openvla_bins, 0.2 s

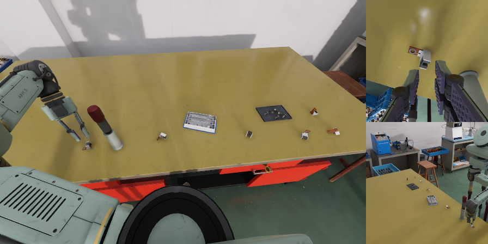R -409 50 578, 28 84 46, 78 -48 40, 22. Base. Camera 551, 0 -63 -77

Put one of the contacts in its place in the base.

127 129 126 134 88 91 46 128 128 128
